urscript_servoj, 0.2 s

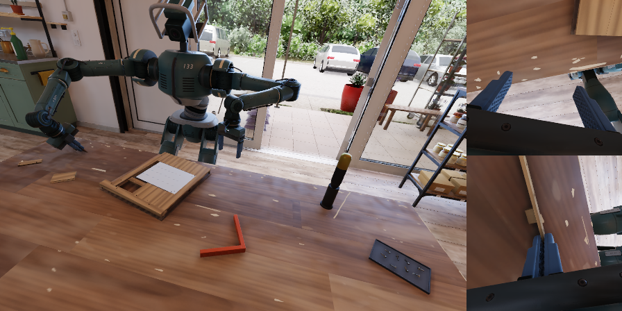R joints 89 54 -119 75 -67 89 117, 398 -377 23, -50 11 -86, -84 17 52, 3. L joints 93 85 -102 133 -96 83 23, 311 327 108, 1 0 -100, -42 -91 0, 88. Torso joints 338. Base. Camera 1100 490 563, -85 -15 -51, -23 97 8
servoj([1.5589, 0.9426, -2.0716, 1.3147, -1.1649, 1.5509, 2.0366]) # right
rq_move(247) # right
servoj([1.6267, 1.4879, -1.7760, 2.3203, -1.6727, 1.4545, 0.4025]) # left
rq_move(51) # left
set_torso([0.338])
set_base([0.000, 0.000, 0.0000])

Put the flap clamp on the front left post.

servoj([1.5844, 0.9563, -2.0677, 1.3375, -1.1653, 1.5726, 2.0504]) # right
rq_move(255) # right
servoj([1.6236, 1.4687, -1.7661, 2.3199, -1.6537, 1.4244, 0.4497]) # left
rq_move(62) # left
